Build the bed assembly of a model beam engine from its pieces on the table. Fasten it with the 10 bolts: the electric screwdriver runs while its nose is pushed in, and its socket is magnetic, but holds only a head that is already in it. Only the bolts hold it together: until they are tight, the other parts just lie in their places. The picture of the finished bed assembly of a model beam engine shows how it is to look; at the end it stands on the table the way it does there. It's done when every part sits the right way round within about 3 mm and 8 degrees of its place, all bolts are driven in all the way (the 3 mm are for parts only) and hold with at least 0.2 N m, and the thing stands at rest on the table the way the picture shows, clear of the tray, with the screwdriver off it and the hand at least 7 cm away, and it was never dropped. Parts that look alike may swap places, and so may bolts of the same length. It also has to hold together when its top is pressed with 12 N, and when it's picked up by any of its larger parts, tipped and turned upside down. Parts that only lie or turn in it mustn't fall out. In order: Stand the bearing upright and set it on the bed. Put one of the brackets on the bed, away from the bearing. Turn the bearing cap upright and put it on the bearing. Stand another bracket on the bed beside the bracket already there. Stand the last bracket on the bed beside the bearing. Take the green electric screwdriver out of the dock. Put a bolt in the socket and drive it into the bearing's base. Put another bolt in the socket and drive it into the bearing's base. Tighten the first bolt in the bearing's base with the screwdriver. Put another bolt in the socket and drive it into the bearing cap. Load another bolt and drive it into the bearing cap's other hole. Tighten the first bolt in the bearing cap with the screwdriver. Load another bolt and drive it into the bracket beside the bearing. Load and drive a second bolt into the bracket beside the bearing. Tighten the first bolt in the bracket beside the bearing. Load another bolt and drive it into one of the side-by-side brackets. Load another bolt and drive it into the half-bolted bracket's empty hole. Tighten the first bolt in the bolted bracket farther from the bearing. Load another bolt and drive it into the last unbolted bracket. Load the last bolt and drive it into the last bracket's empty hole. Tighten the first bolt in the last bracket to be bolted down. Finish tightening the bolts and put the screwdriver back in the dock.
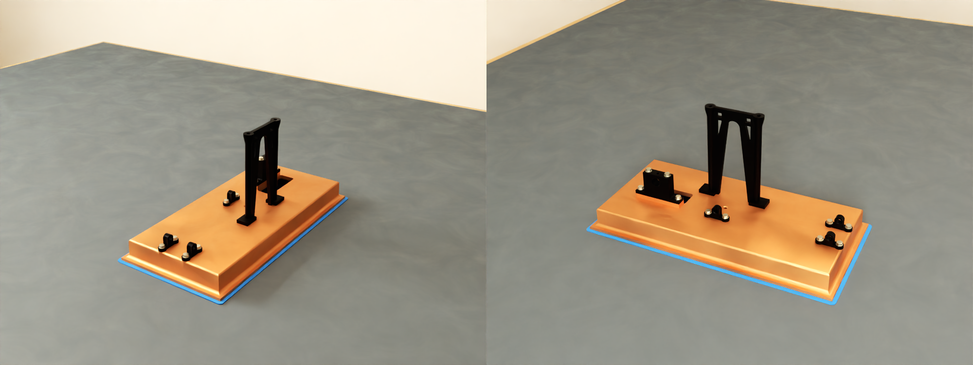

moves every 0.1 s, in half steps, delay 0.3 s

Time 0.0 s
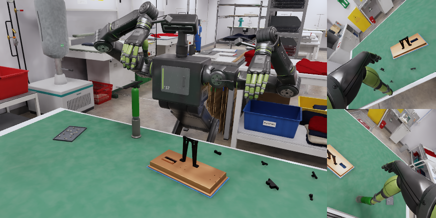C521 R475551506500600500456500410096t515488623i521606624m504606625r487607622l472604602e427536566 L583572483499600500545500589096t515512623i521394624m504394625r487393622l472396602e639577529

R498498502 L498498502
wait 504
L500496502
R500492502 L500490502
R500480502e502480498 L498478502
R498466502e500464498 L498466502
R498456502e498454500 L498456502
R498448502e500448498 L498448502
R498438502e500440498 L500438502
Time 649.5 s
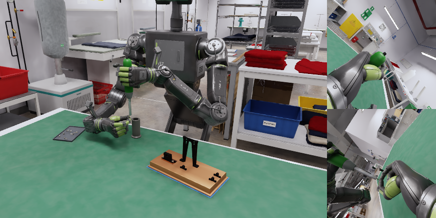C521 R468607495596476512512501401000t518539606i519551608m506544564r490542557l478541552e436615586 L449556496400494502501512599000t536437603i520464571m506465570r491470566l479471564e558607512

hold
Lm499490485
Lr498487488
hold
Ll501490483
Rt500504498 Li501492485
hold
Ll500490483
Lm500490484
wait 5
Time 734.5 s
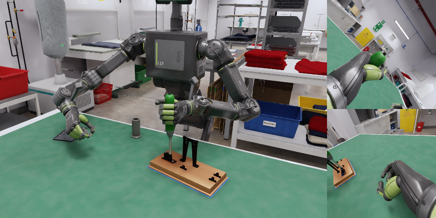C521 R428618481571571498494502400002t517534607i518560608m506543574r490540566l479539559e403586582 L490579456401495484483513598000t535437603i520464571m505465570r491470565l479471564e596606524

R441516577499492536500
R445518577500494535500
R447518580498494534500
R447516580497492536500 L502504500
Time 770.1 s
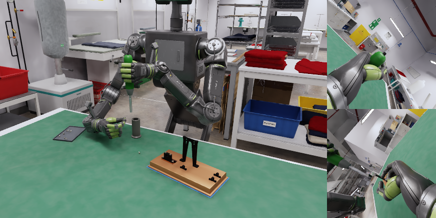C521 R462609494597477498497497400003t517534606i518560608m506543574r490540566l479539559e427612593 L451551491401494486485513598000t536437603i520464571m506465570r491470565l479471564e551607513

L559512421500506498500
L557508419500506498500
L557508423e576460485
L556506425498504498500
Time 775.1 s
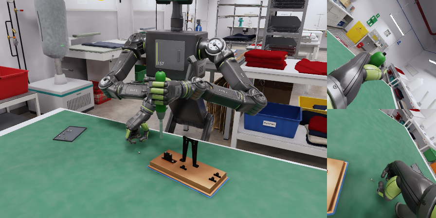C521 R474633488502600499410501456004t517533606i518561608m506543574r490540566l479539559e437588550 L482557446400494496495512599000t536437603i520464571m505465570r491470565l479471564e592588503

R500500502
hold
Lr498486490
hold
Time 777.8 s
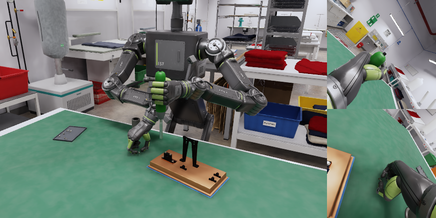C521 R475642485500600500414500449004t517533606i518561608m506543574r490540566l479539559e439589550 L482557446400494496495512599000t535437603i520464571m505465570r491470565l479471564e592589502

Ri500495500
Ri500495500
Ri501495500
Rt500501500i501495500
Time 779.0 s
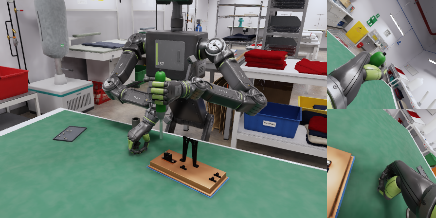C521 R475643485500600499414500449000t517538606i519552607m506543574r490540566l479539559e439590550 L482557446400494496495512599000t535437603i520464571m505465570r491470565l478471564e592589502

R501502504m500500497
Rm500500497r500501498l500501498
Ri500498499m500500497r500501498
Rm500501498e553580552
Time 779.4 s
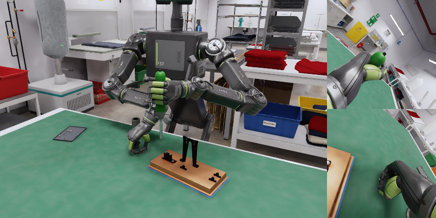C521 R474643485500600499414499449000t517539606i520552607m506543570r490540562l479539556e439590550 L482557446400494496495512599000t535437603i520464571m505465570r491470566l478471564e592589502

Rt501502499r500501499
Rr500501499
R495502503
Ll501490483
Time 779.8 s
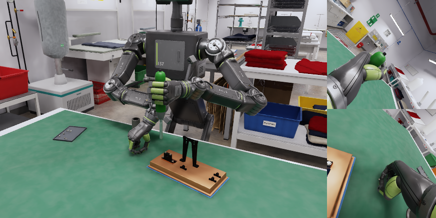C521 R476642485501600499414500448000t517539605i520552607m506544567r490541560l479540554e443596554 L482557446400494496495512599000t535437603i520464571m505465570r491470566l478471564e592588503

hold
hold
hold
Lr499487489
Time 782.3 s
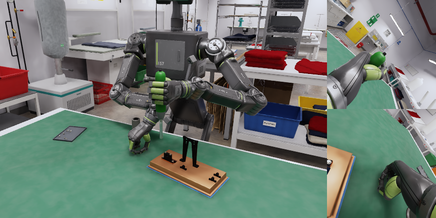C521 R475643485500600499414500449000t518538606i520552607m506544567r490542559l479540554e446600557 L482557446400494496495512599000t535437603i520464571m506465570r491470565l479471564e592588503

hold
hold
hold
hold
hold
Lr499487489
hold
hold
Li502492485l499490484
hold
hold
Ll500490484
hold
hold
hold
Lr498486490
hold
hold
Li501492485
hold
hold
hold
Lr498487489
Ll501490483
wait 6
Lr499486489
Ll500490484
hold
hold
hold
Ri500499500
hold
hold
hold
hold
hold
R495496503 L494494509m499490485
R496484501t500502499e490486490 L481490525r498486490
R497472504497498495500i500499500m500500501r500500501l500500501e476482489 L470482543
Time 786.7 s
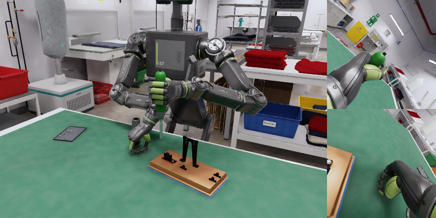C521 R475643485500600499414500449000t518538606i520552607m506544567r490542559l479540554e446600557 L482557446400494496495512599000t535437603i520464571m506465570r491470565l479471564e592588503

R505466515493492484500m500499502r500500502 L458476563m500490485e471508493
R510464524488488475500 L451470577
R510468524485488471500m500500502l500500501 L450466582
R510476522485486471500m500500502r500499501 L448468582e443514490
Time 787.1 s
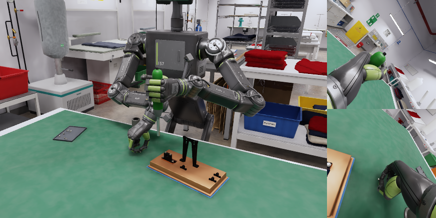C521 R475639486503600498415501448000t518539606i519552608m506544567r490542560l479540554e441598557 L477555452400494496495512599000t535437603i520464571m505465570r491470566l479471564e588591502

R508480522485486469500t500501500r500499501l501499501 L447468580
R506480521483486469500r500499501 L445468577r499487489e425508490
R503480519483486469500m500500501r500500501l500500501 L445468579
R501480516485486471500l500500501 L447468578
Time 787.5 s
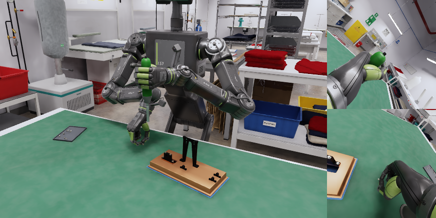C521 R478633490525596488422513439000t518539606i519552608m506544569r490541561l478540555e432602566 L466548470400494495495512599000t535437603i520464571m505465570r491470566l479471564e575595501

R497482514485486471500 L452470573e421500500
R496482511483486469500 L462474562
R496482511483486469500 L473480546
R496482511483486470500 L482488529
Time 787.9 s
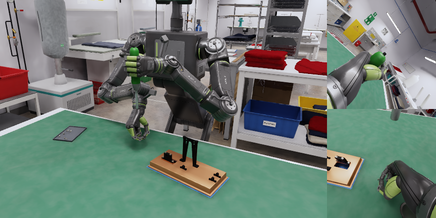C521 R480628493548586481433521429000t517539606i519552608m506543570r490541562l479540557e424604578 L455542486400494496495512599000t535437603i520464571m505465570r491470565l479471564e556596501

R494482509483486470500 L494494513
R493484507485486469500 Lm500490485
R493484507485484469500 L502496500r498487489
R495484507483486470500
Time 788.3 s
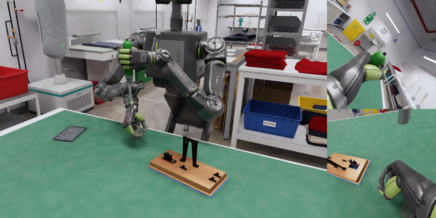C521 R479624495568570477447525419000t517539606i519552608m506543571r490541563l479539557e417605589 L449539495400495496495512599000t535437603i520464571m505465570r491470565l479471564e548596503

R493482505483486470500r500500501
R493482505485486469500 Ll499490484
R493482505485486469500
R491484504483486470500e486490512 Li502492485r498486490
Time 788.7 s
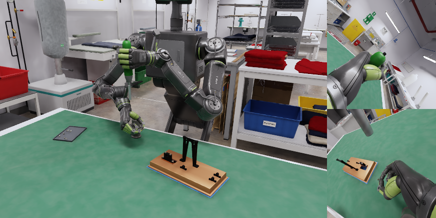C521 R479620496583552478461526412000t517539606i519552608m506543571r490541563l479539557e413604596 L449539495400495496495512599000t535437603i520464571m505465570r491470565l479471564e548596503

R488484500483486470500e504510509 Ll500490484
R486484497485486469500
R488482498485486469500
R486480497483486469500
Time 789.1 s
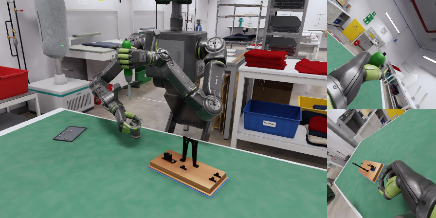C521 R477616497594529483476522405000t518539606i519552608m506543571r490541563l479539557e408600599 L449539495400495496495512599000t535437603i520464571m505465570r491470565l478471564e548596503

R483482495483486470500 Lm501490485
R481482492483486470500
R481482491485486471500 Lr499487489
R483484493486488475500
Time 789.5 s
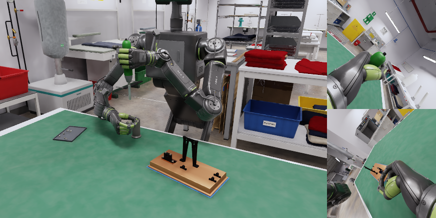C521 R473612497600502492492513401000t518539606i519552608m506543571r490541563l479539557e419609599 L449539495400494496495512599000t536437603i520464571m505465570r491470565l478471564e548596502

R487486494489490482500 Li501492485m500490485
R492490497492494486500
R498494500i500498499
hold
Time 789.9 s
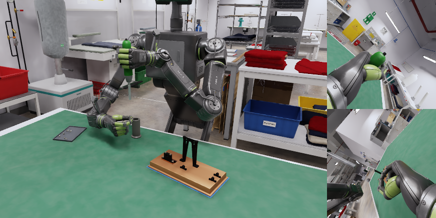C521 R468608495599483501502503400000t518539606i519552608m506543571r490541563l479539557e425612594 L449539495400495496495512599000t536437603i520464571m506465570r491470565l478471564e548596502

Ll501490484
hold
hold
hold
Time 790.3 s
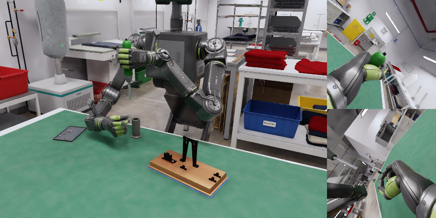C521 R467607495597478505505500400000t518539606i519552608m506543571r490541563l479539557e427612591 L449539495400494496495512599000t535437603i520464571m506465570r491470565l478471564e548596502

Lm500490485
hold
hold
Lr498486490
Ll500490484
hold
hold
hold
hold
Lm499490485
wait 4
Lm500490485
hold
Lr499487489l499490484
hold
hold
Lm500490485
R502498502500502498500 L502506500498496500500e502500500
R501498504501508496500 L503516496498488500500l500490484
R501500504499510494500 L504528491500482498500
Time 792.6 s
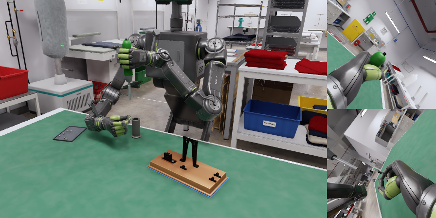C521 R467607495597478505505500400000t518539606i519552608m506543571r490541563l479539557e427612591 L449539495400494496495512599000t535437603i520464571m505465570r491470565l478471564e548596502

R501498504499510494500 L502536490500476498500
R502498502501508496500 L502540488500474498500m501490485e486524530
L502538488500476500500
L501532492500484500500
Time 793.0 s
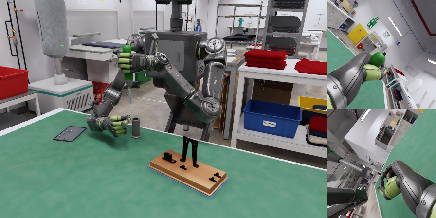C521 R467607495597474499499500400000t518539606i519552608m506543571r490541563l479539557e429614594 L450544493401494486485513598000t535437603i520464571m505465570r491470565l478471564e547599505

L502522498
L504512501500498498500
L502508502m500490485l501490483
L502502502r498486490
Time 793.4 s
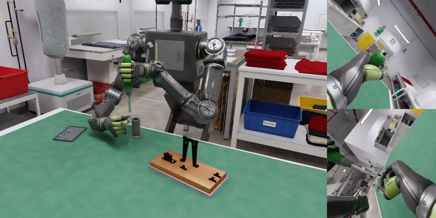C521 R467607495596473497497500400000t518539606i519552608m506543571r490541563l479539557e430614595 L450553490404494471471513595000t535437603i520464571m506465570r491470565l478471564e546605512

L502498502
hold
Li502492485
hold
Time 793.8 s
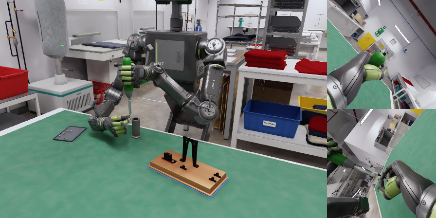C521 R467607495596473497497500400000t518539606i519552608m506543571r490541563l479539557e430614595 L450554490405494471470513595000t535437603i520464571m506465570r491470565l479471564e547606513

Rt500503499i501496498r500500499
Ri501496497m500500497r500500497l500501498
Rt500504498i501495497 Lm500490485
Rm500500497r500500497l501501498 Lr498487489l500490484
Rm500500497r500500497l500501498
Rm500500497l500501498 Li501492485
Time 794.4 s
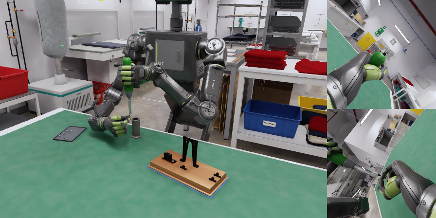C521 R467607495596473497497500400000t517539606i519551608m506544568r490541561l478540555e430614595 L450554490404494471470513595000t536437603i520464571m506465570r491470565l479471564e547606513

Rr500501498l500500498
Rm500501498l500500498 Lm499490485
Rr499501499
Rr499501499
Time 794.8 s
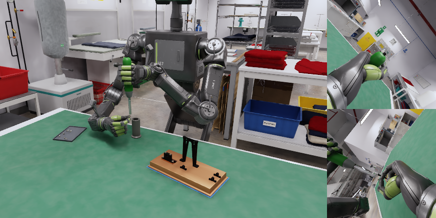C521 R467607495596473497497500400000t517539606i519551608m507544565r490541558l478541553e430614595 L450554490404494471470513595000t535437603i520464571m506465570r491470565l479471564e547606513

hold
Rr500501499 Lm500490485
hold
hold
Lr499486490
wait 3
Lm500490485
hold
Rt500504499
Ll499490484
hold
Ri501495496
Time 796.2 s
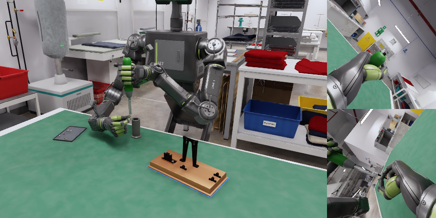C521 R467607495596473497497500400000t517539606i519551608m507545564r490543557l478541552e430614595 L450554490404494471470513595000t535437603i520464571m505465570r491470565l479471564e547606513

Lm501490485l500490484
Lr498487489
hold
hold
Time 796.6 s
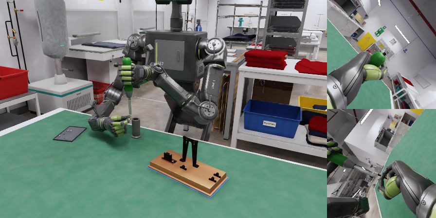C521 R467607495596473497497500400000t517540607i519552608m507545564r490543557l478541552e430614595 L450554490404494471470513595000t535437603i520464571m506465570r491470565l478471564e547606513

Lm500490485
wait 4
R502496498
R503494496500502500500
R505494497500504500500
R504492499 Ll501490484
Rt500503498
Lm500490485
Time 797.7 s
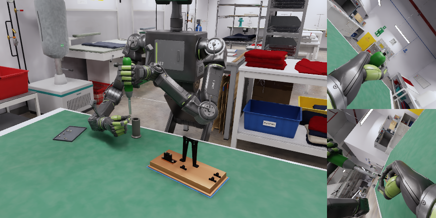C521 R467606494596473496496500400000t517540607i519552608m507545564r490543557l478541552e430614595 L450554490404494471470513595000t535437603i520464571m506465570r491470565l478471564e547606513

hold
hold
hold
hold
Lr499486490
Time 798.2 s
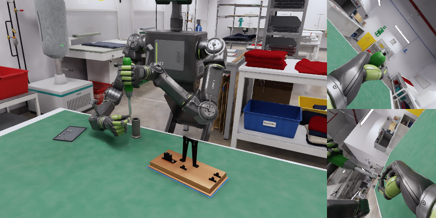C521 R467606494596473495495500400000t517539606i519551608m507545564r490543557l478541552e430615595 L450554490404494471470513595000t535437603i520464571m506465570r491470565l479471564e547606513

hold
Ll500490484
Rt500503499
hold
Lm499490485
Lr498487490
hold
hold
hold
Lm500490485
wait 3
Lr498487489
R502496500500502500500
R502492498 Lm500490485
R502490500
R502490500
R502492500
R502492500
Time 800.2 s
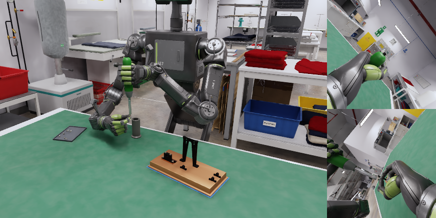C521 R467605493596473494494500400000t517539606i519551608m507545564r490543557l478541552e430615595 L450554490404494471470513595000t535437603i520464571m505465570r491470565l479471564e547606513

Lm501490485l499490484
R502494500
Lr499486490
R502494502i501494496 Li502492486l500490484
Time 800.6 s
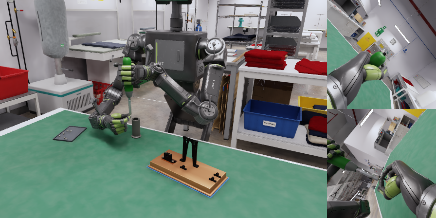C521 R467604493596473494494500400000t517539606i519551608m507545564r490543557l478541552e429614595 L450554490404494471470513595000t535437603i520464571m505465570r491470565l479471564e547606513

R502496502
Lm500490485
R502502500
R502506500
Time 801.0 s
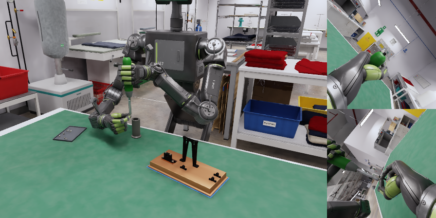C521 R467603493596473494494500400000t517539606i519551608m507545564r490543557l478541552e429614595 L450554490404495471470513595000t536437603i520464571m506465570r491470565l478471564e546606513

R502508502
R502508502
R502504502t501503499 Li501492485
hold
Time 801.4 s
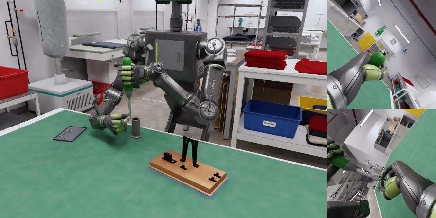C521 R467605493596473494494500400000t517539606i519551608m507545564r490543557l478541552e430615595 L450554490404494471470513595000t536437603i520464571m506465570r491470565l478471564e547606513

hold
Lm500490485r498487489
hold
Ll501490484
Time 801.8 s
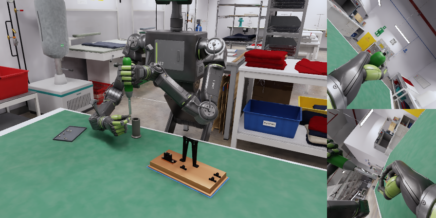C521 R467606493596473494494500400000t517539606i519551608m507545564r490543557l478541552e430615595 L450554490404494471470513595000t535437603i520464571m506465570r491470565l478471564e547606513

hold
hold
hold
hold
Lm499490485
hold
Ll500490484
hold
Lm500490485
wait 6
Lm500490485
R502496502
R501492504
R501490504 Lr499486490
R502490502
R502492500
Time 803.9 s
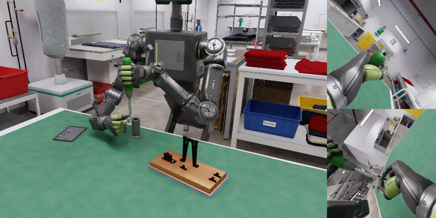C521 R467605494596473494494500400000t517539606i519551608m507545564r490543557l478541552e430615596 L450554490404494471470513595000t535437603i520464571m505465570r491470565l479471564e547606513

R502494500 Lm501490485
R502494502
R502494502
R502494500
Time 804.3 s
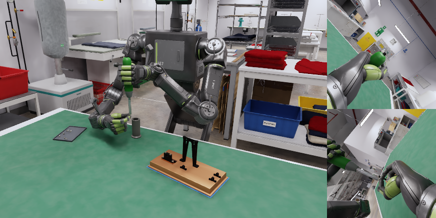C521 R467604494596473494494500400000t517539606i519551608m507545564r490543557l478541552e430615596 L450554490404494471470513595000t535437603i520464571m505465570r491470565l479471564e547606513

R502496500500498500500 Lr498487489l499490484
R502498500500486500500 Lm500490485
R502498498500472500500
R503498496500466500500 Ll500490484
